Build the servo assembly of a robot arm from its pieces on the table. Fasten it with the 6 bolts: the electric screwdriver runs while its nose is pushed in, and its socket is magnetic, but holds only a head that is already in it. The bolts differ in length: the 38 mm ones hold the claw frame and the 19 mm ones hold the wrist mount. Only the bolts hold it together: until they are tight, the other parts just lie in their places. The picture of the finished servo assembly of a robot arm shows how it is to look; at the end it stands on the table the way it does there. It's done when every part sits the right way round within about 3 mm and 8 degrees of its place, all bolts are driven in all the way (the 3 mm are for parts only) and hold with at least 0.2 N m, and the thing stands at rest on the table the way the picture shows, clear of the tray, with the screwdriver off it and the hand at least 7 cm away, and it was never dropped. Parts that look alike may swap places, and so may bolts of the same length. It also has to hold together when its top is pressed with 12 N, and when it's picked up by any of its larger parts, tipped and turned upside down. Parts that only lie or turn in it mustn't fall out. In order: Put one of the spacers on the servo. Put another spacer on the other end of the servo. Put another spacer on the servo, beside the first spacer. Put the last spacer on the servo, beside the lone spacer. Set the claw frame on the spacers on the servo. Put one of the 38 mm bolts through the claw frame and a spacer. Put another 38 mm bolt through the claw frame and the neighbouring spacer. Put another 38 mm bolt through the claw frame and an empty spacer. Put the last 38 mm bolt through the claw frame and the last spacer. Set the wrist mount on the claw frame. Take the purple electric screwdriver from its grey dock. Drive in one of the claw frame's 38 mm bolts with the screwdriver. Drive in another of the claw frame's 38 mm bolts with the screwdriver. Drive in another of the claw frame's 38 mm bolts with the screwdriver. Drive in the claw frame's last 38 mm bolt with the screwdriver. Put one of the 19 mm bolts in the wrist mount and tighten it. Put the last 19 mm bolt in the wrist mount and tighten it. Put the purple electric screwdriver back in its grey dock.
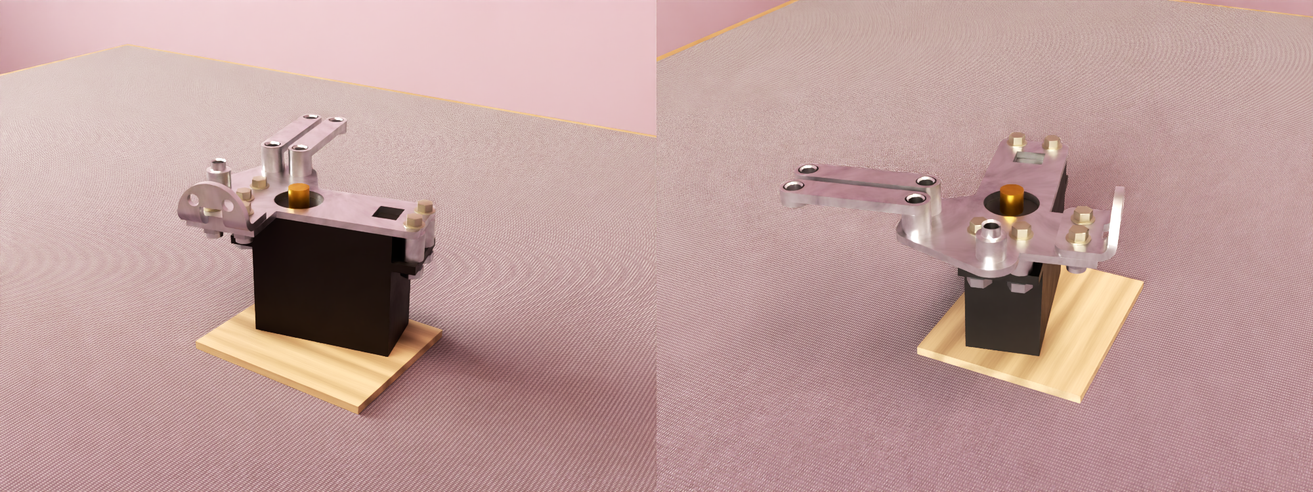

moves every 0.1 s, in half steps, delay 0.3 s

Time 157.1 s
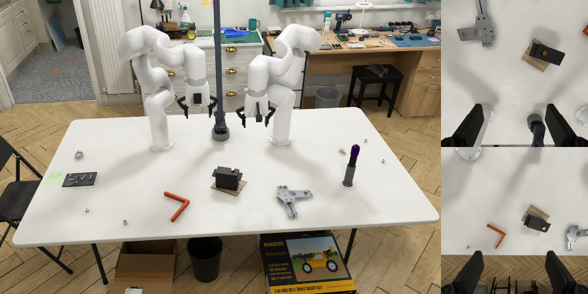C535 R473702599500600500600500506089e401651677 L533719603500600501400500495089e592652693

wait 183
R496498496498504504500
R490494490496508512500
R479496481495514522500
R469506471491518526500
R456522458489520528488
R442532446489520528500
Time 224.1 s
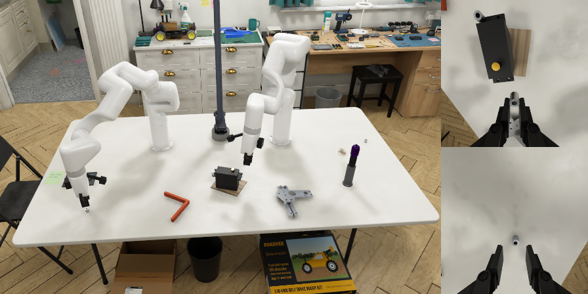C535 R348776549500600500526500404036e407670625 L523756587495600498534504594014e572651673

hold
hold
hold
hold
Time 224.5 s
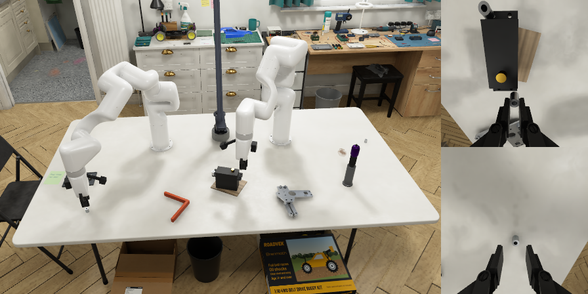C535 R348776549500600500526500404036e407670625 L520760587501600500526500596014e570652668

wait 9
L502502500
L502506500500498500500
L504510500
L502510500
L500510498
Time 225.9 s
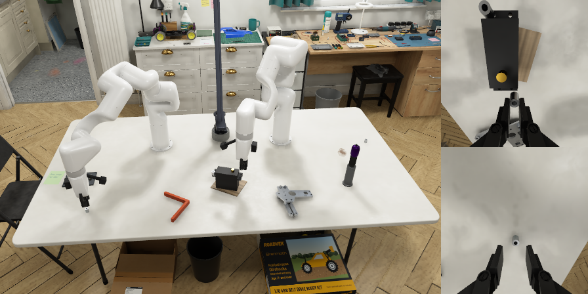C535 R348776549500600500526500404036e407670625 L520761587501600500526500597014e570652668

L498512498
L498512500
L500510502
L500510502
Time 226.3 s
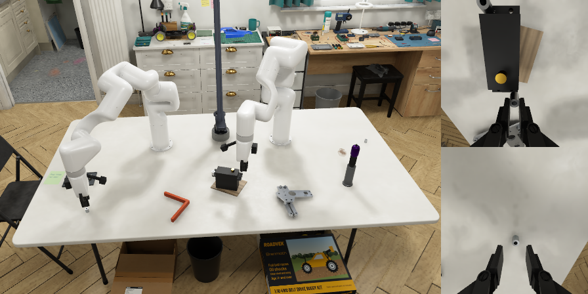C535 R348776549500600500526500404036e407670625 L520763586501600500525500597014e569653667

L500510502
L500510502
hold
L498504500
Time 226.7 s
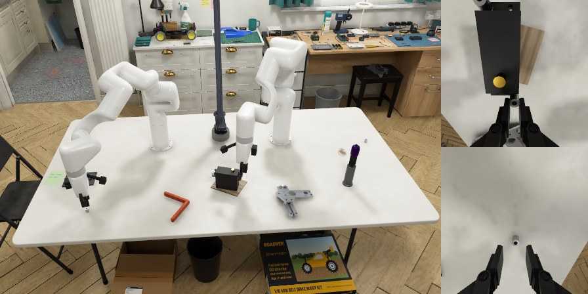C535 R348776549500600500526500404036e407670625 L520765587501600500525500597014e569653666

hold
L500504500
hold
L502504500
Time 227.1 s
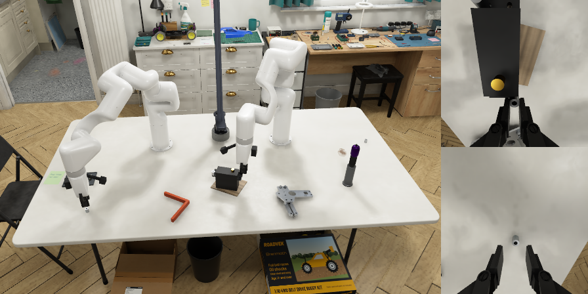C535 R348776549500600500526500404036e407670625 L520766587501600500525500597014e568653666

L500500500
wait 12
L502500498
hold
L504500498
L502500498
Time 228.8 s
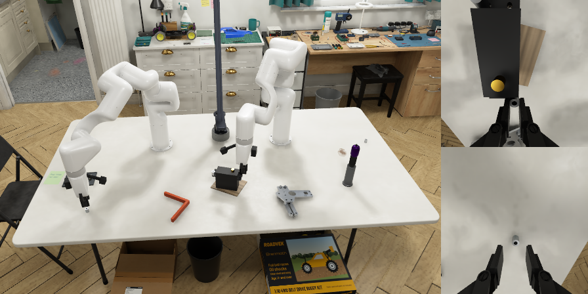C535 R348776549500600500526500404036e407670625 L520766587501600500526500597014e568653665

hold
hold
hold
hold
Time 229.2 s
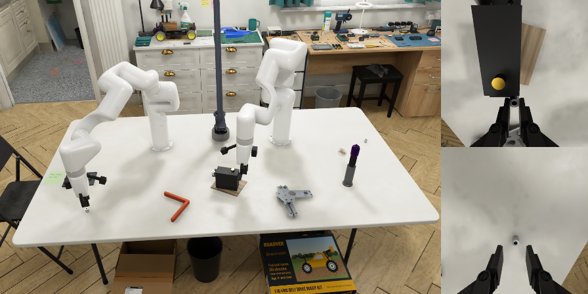C535 R348776549500600500526500404036e407670625 L521766586501600500525500597014e568653665

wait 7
L498500500
L496500500
hold
hold
hold
hold
hold
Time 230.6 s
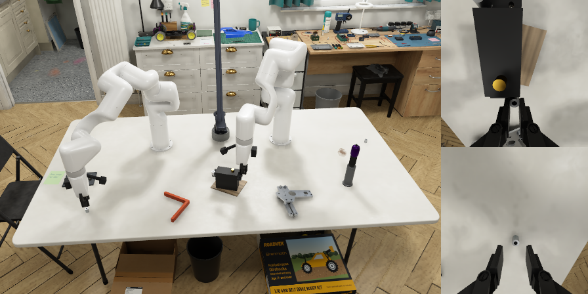C535 R348776549500600500526500404036e407670625 L520766586501600500525500597014e568653665

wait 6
L500500500500500500514
L500500500500500500505
hold
hold
hold
hold
hold
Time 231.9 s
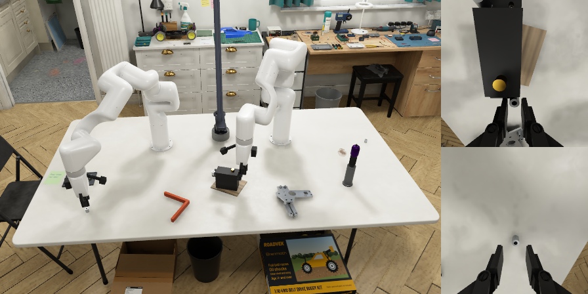C535 R348776549500600500526500404036e407670625 L520766586501600500525500597019e568653665

L506488498
L514470495
L518454493
L518450497
L512464498
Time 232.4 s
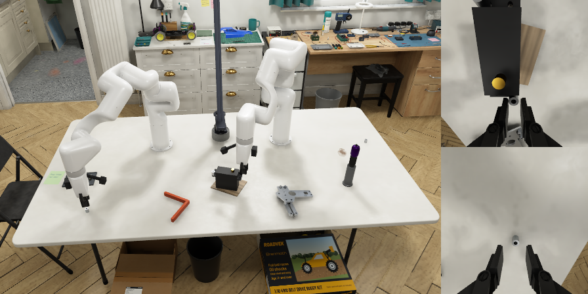C535 R348776549500600500526500404036e407670625 L521763586500600500526500597019e569653667

hold
hold
hold
hold
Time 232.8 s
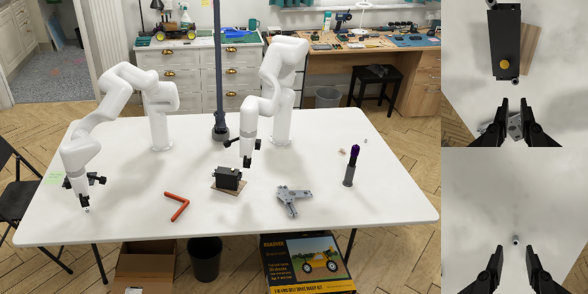C535 R348776549500600500526500403036e407670625 L524756585500600500526500597019e571652671

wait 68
R496506498
R490516496
R488526496
R488530494
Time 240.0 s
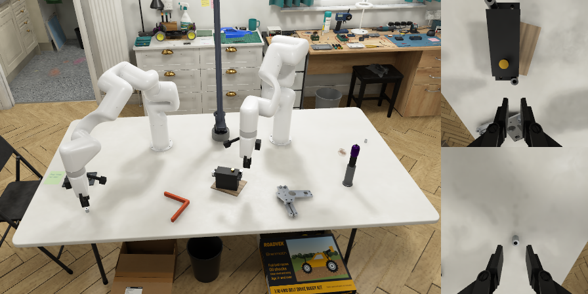C535 R348776549500600500526500404036e407670624 L524756585500600500525500597019e571652670

R492532494500498500500
R494528498
R498520500
R500512500
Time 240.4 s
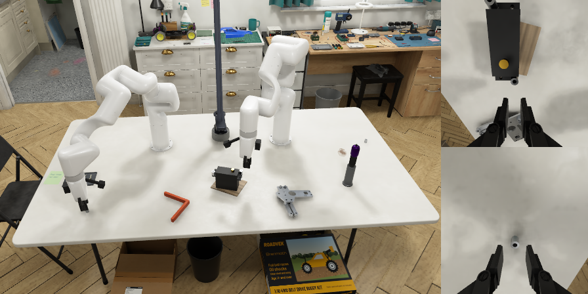C535 R346783548500600500527500404036e405674621 L524756585501600500525500597019e571652670

hold
R498500500
hold
R500500500500500500470
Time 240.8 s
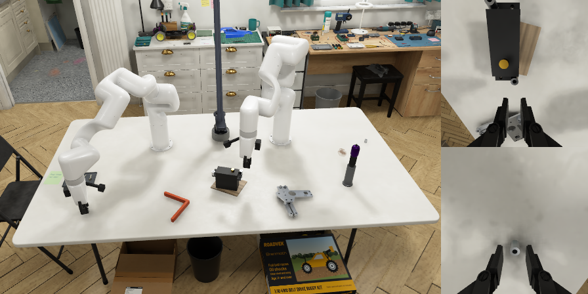C535 R345786548500600500527500404036e405675620 L524756585501600500525500597019e571652670

hold
hold
hold
hold
